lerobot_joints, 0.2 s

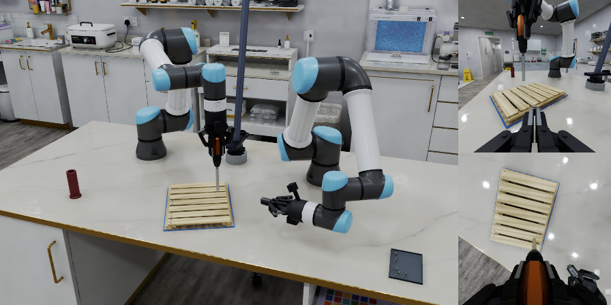R joints 40 21 76 98 90 1, 472 95 270, 1 1 -100, -62 78 0, 30. L joints -27 32 111 58 42 4, 481 286 98, -25 -97 -6, -97 25 0, 2. Camera 1807 642 905, -85 -32 -41, -34 94 -2
{"right_j1.pos": 39.6, "right_j2.pos": 21.2, "right_j3.pos": 76.2, "right_j4.pos": 98.3, "right_j5.pos": 90.1, "right_j6.pos": 1.3, "right_grip.pos": 35, "left_j1.pos": -27.3, "left_j2.pos": 32.2, "left_j3.pos": 110.5, "left_j4.pos": 57.5, "left_j5.pos": 42.3, "left_j6.pos": 3.6, "left_grip.pos": 2}

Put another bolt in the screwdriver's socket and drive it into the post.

{"right_j1.pos": 42.6, "right_j2.pos": 26.6, "right_j3.pos": 66.7, "right_j4.pos": 94.4, "right_j5.pos": 89.9, "right_j6.pos": 4.3, "right_grip.pos": 25, "left_j1.pos": -27.3, "left_j2.pos": 32.3, "left_j3.pos": 110.5, "left_j4.pos": 57.4, "left_j5.pos": 42.3, "left_j6.pos": 3.5, "left_grip.pos": 0}
